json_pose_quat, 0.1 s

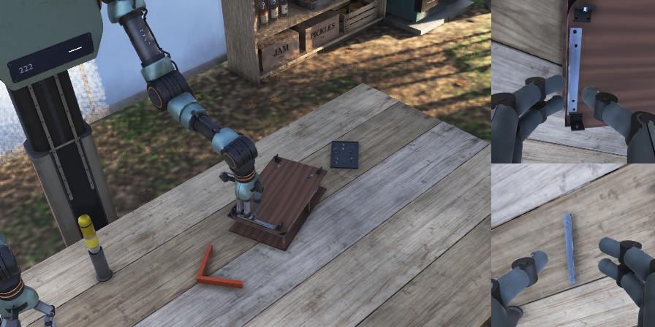R 496 -355 894, 0 1 -100, -35 -94 0, 50, tips 0 -34 146, 12 33 146, -12 33 146. L 538 295 892, -5 14 -99, -35 92 15, 16, tips 0 17 146, 12 -16 147, -12 -16 147. Base. Camera 1497 -384 2012, -64 45 -63, 62 78 -8
{"right": {"position": [0.496, -0.355, 0.894], "rotation": [0.003, -0.984, 0.178, 0.001], "gripper": 0.050, "thumb": [0.000, -0.034, 0.146], "index": [0.012, 0.033, 0.146], "middle": [-0.012, 0.033, 0.146]}, "left": {"position": [0.538, 0.295, 0.892], "rotation": [0.014, 0.181, -0.980, -0.076], "gripper": 0.016, "thumb": [0.000, 0.017, 0.146], "index": [0.012, -0.016, 0.147], "middle": [-0.012, -0.016, 0.147]}, "base": [0.000, 0.000, 0.000]}

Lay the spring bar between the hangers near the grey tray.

{"right": {"position": [0.495, -0.355, 0.893], "gripper": 0.043, "thumb": [0.000, -0.029, 0.146], "index": [0.012, 0.029, 0.146], "middle": [-0.012, 0.029, 0.146]}}
